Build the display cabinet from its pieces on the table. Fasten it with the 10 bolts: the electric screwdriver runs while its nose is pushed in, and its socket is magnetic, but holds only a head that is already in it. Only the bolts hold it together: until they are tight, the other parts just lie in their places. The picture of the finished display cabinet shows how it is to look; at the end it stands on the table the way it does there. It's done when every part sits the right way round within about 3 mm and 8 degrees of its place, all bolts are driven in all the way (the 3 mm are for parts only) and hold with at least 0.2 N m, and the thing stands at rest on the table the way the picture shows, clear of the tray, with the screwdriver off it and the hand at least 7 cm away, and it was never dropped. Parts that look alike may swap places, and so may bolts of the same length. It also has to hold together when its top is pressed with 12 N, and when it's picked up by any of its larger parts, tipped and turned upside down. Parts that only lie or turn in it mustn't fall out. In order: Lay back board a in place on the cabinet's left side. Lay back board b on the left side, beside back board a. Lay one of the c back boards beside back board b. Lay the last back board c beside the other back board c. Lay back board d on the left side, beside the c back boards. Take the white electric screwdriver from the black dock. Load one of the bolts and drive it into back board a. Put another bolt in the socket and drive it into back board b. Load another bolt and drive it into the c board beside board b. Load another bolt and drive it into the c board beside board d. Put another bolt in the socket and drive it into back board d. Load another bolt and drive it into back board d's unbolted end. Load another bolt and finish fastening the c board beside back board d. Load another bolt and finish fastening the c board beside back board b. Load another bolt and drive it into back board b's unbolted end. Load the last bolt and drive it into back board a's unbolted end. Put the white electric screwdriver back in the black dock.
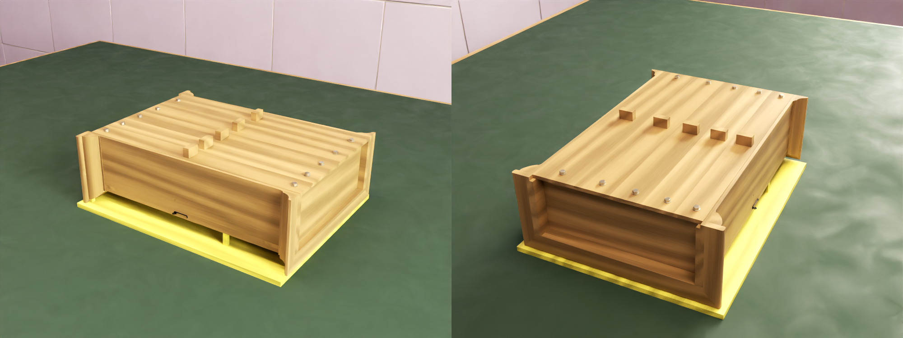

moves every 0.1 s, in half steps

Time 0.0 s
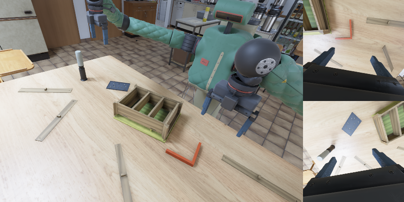C539 R438575458500600501571500430110e455573570 L565588331499600500571501430110e679586337

R502498501 L502498501
R502496501
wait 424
R504498501
hold
R501498502e498496491 Le494496498
hold
Re498492493 L503498503e494494498
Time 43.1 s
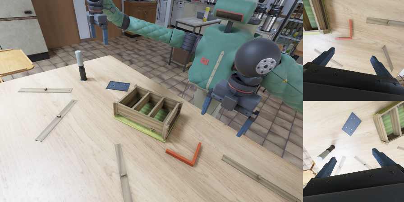C539 R438575458500600501571500430110e455572571 L565588331499600500571501430110e680585337

hold
Re497488495 Le494488498
R502500501e497486495
Re497484495 Le496484499
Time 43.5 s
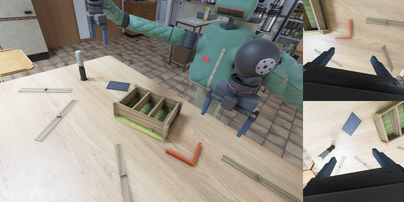C539 R438575458500600501571500430110e455569572 L565588331499600500571500430110e681582337

Re497486495 Le496488499
Re497482495 Le496486499
Re497482495 Le496484499
Re495482495 Le496482499
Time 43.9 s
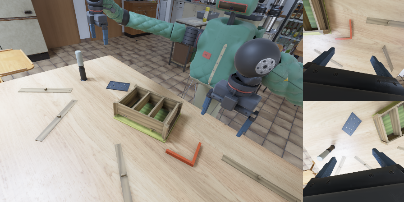C539 R438575458500600501571500430110e455565574 L565588331499600500571500430110e683578337

Re497480495 Le496482499
Re497480497 Le496482499
Re497480497 Le496480499
Re497476497 Le496476499
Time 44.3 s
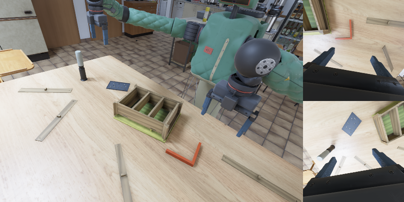C539 R438575458500600501571500430110e455560576 L565588331499600500571500430110e685572337

Re497476495 Le496478499
Re497476495 Le496478501
Re497476495 L502498501e496478501
Re498474493 Le496478501
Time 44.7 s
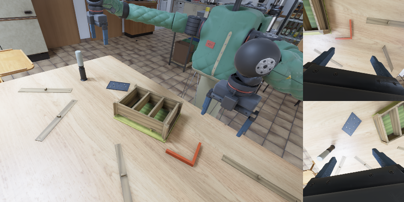C539 R438575458500600501571500430110e455553578 L565588331499600500571500430110e687566338

Re498474493 Le496476501
Re498474493 Le496476501
Re498474493 Le494476500
Re498476493 Le494478500
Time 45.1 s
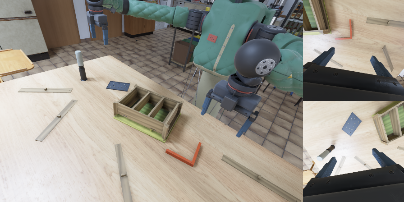C539 R438575458500600501571500430110e455547580 L565588331499600500571500430110e689560338

Re498478491 Le491478502
Re498476491 Le491478502
Re499476489 Le491478502
Re497480489 Le491482502
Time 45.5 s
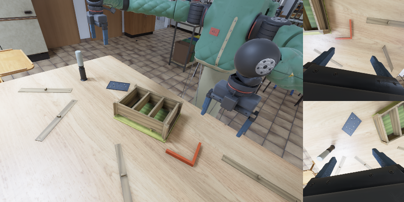C539 R438575458501600501571500430110e455541581 L565588331499600500571500430110e690554338

Re497480489 Le491482502
Re497482489 Le489482501
Re497482487 Le490484499
Re497484487
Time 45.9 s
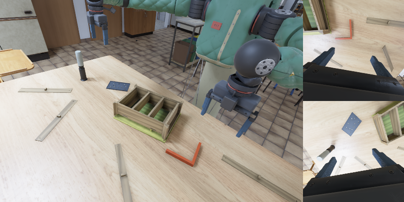C539 R438575458501600501571500430110e455536582 L565589331499600500571500430110e691549339

R502494501 L502494501e487488501
hold
Le489488501
hold
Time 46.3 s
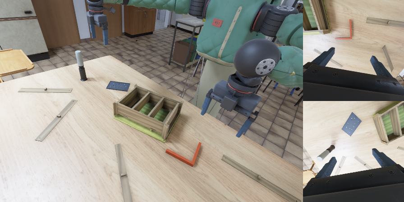C539 R438576458501600501571500430110e455532582 L565589331499600500571500430110e691546339

Le487490501
hold
hold
L503498503
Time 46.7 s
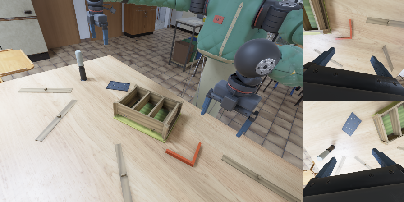C539 R438576458501600501571500430110e455529583 L565589331499600500571500430110e691544339

hold
hold
hold
hold
L502496501
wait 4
B501500500
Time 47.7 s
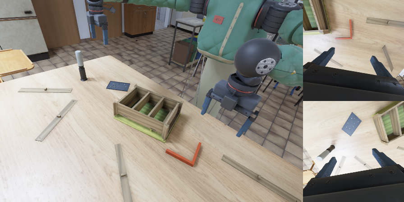C539 R438575458501600501571500430110e455529583 L565588331499600500571500430110e691544339

B505500500
R502496501 B511500500
B517500500
B521500500
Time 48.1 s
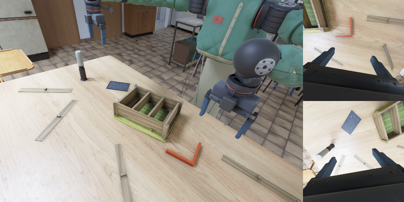C539 R435575455500600500571500430110e452529579 L562588328499600500571500430110e688544336

B524500500
B527501500
B528501500
B527500500
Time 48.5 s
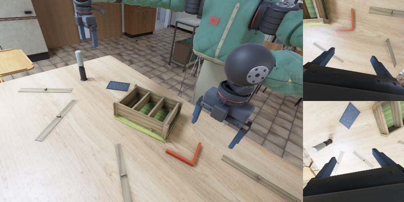C539 R427575446501600501571500430110e444529571 L554588319499600500571500430110e680544327

B524500501
B522500501
B518500500
B512500500
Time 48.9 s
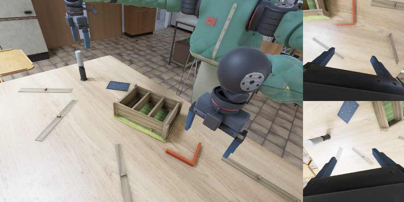C539 R420575439501600501571500430110e437529564 L547588313499600500571500430110e674544321

B506500500
hold
hold
hold
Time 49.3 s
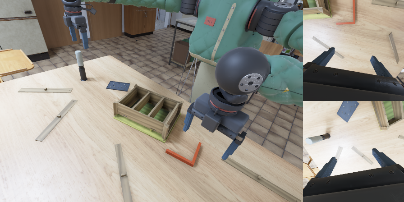C539 R420575439500600500571500430110e436529563 L547588312499600500571500430110e673544320

hold
hold
hold
hold
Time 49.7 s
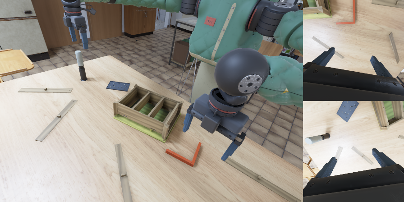C539 R419575438501600501571500430110e436529563 L546588311499600500572500430110e673544320

hold
hold
hold
hold
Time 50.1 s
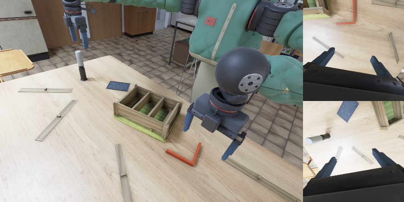C539 R420575438500600500571500430110e436529563 L547588312499600500572500430110e673544320

hold
hold
hold
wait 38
R502498501500500500460 L502498501500500500460
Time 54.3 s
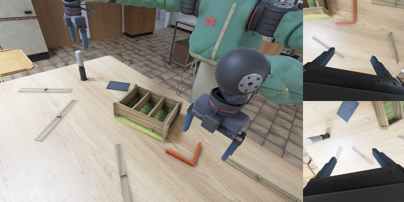C539 R419575438501600501571500430110e436529563 L546588312499600500571500430110e673544320

R498502501500502500460 L507500498500500500460
R487510503500508500460 L513504489500502500460
R474522504500516500460 L522512479500504500460
R462534504500524500460 L531520471500508500460
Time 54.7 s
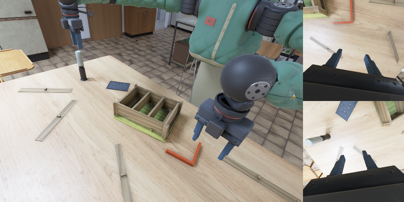C539 R415579439501600501565500424042e436530563 L550590308499600500570500428058e675545320

R450548501500536500500 L541530461500512500462
R436562500499550502500 L553540450500514500500
R432564500499560502500 L560544444499516502500
R429564504499568502500 L567546443499520502500e539506508
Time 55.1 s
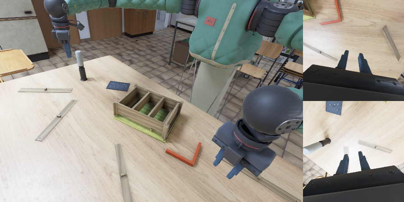C539 R401593439501600501530500405030e436535561 L561600297499600500561501421031e685547322

R431558502499570502500e497522464 L569544444500522500500
R435556501500570500500 L568540439500524500500e528506510
R435554501499572502500 L566542439498524499500
R437558502499572502500 L565550443498524499500
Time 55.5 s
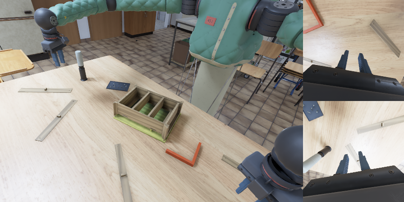C539 R387606439501600501476501403030e436540556 L576610283499600500545500411031e695547325

R434552501499570502500 L563546440499526502500
R434558501499572502500 L566548437500526500500
R432560500499572502500 L564546436500526500500
R429560502499572502500 L564546438500526500500e504508501
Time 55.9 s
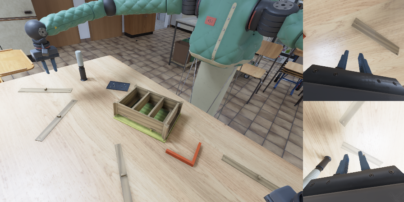C539 R373620438501600501429501429030e435546548 L590622269499600501526501404031e701548327

R429562504499570502500e503530428 L563544440498524499500
R426566505499568502500 L564544436498522501500
R430562506499560502500 L567546435498522501500
R445564506499548502500 L566548439500520500500
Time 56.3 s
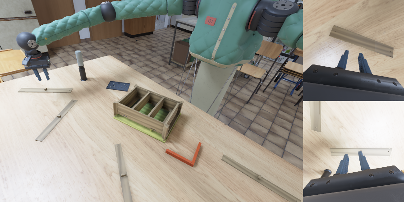C539 R357634439502600500405502470030e436552535 L604633255499600500509500400031e704548328

R456552503499538502500 L558540447500516500500
R468544502499528502500 L547534457498514499500
R479532503499516502500 L537532469498510499500
R489524503499506502500 L529530477498508499500
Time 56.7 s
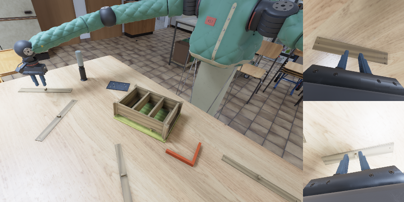C539 R351644438501600500401501488030e438557526 L613641245499600501500501400031e704551329

R497514503 L518524486
L512520495
L504512501
R501498502
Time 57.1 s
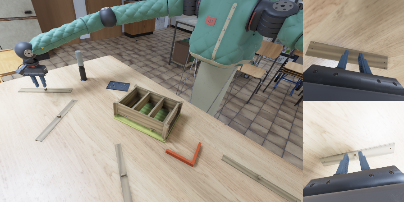C539 R350645438501600500401501488030e438558525 L616646244499600500499500400031e704553329

hold
hold
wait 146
L499496504502504501515
L494494507504512499500
